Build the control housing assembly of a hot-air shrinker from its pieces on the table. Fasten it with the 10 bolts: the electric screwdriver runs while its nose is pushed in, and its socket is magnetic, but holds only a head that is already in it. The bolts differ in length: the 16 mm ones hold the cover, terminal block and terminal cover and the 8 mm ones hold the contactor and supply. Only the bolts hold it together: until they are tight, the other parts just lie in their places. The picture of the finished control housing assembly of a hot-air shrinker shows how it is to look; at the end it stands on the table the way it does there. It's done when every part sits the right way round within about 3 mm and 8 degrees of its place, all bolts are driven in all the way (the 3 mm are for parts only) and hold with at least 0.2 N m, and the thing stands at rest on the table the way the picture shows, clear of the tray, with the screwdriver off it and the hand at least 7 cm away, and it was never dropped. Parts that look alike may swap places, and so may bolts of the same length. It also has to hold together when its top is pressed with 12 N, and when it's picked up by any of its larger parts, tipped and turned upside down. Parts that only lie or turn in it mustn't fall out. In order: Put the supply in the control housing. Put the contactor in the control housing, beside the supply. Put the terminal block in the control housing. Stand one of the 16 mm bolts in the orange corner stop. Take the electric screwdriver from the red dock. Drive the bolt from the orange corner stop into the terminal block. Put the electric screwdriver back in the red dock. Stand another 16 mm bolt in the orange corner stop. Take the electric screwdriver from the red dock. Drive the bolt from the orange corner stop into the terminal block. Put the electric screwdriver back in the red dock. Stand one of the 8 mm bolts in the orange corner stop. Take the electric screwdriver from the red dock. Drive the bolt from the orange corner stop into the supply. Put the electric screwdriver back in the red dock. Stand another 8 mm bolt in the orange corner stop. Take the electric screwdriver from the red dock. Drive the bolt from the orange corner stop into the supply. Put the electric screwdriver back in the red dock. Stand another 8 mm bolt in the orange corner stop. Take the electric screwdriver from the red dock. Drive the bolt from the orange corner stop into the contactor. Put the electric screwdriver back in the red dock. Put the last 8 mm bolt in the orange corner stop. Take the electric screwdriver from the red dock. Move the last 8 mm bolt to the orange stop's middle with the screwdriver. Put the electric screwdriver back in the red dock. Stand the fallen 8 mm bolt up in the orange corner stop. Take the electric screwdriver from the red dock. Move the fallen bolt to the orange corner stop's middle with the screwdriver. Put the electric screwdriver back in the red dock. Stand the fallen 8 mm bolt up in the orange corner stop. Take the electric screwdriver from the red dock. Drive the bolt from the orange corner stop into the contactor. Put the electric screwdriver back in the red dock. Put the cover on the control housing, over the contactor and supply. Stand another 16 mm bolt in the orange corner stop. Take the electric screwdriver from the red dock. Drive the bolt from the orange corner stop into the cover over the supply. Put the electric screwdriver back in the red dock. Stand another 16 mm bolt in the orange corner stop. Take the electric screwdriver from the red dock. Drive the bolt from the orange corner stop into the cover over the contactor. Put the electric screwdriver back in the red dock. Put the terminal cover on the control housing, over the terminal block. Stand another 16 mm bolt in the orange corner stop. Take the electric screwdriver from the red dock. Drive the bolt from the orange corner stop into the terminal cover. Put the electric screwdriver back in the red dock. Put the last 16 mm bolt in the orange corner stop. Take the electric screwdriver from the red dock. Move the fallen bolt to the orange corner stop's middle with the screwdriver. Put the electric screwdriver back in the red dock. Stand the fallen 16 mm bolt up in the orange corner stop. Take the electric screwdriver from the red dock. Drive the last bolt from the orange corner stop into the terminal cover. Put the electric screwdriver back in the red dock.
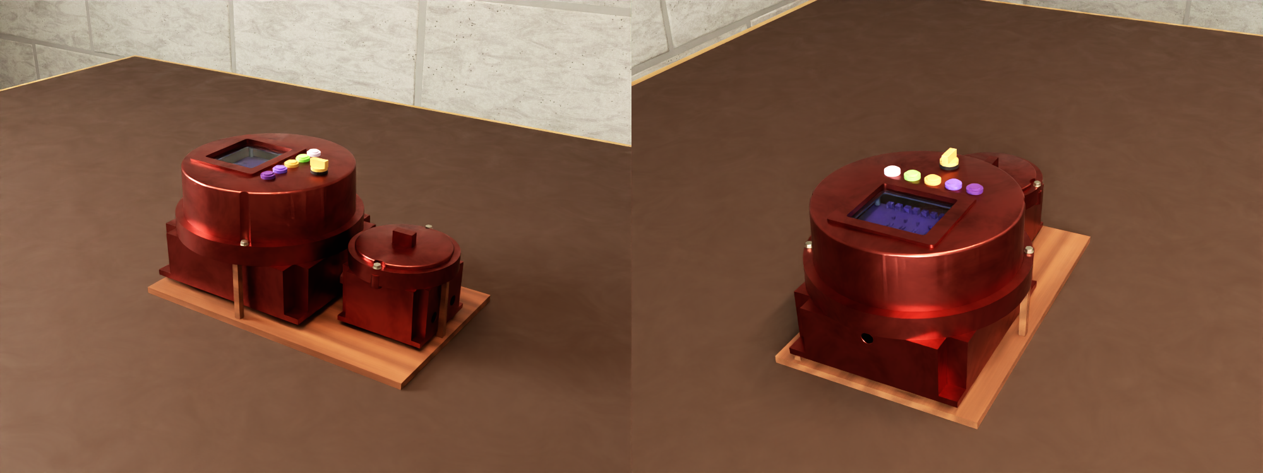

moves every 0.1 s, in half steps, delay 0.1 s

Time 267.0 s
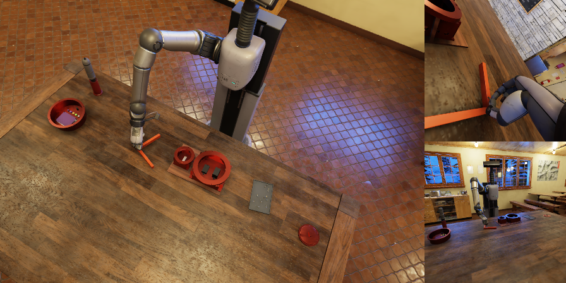C558 R444782410500600497492497400000t515533590i516544592m505537556r491535550e461673462

hold
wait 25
R501500502
R499502503
R496506505
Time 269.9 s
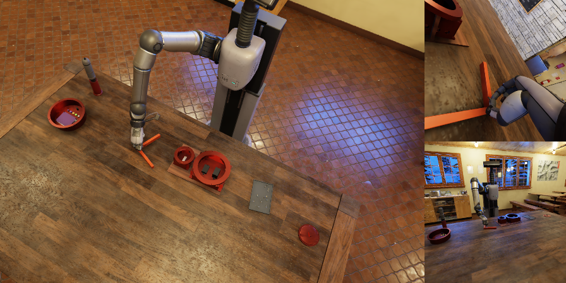C558 R444783410500600497492497400000t515533590i516544592m505537556r491535550e461673461

R493508504
R495510503
R498510504
R499508503
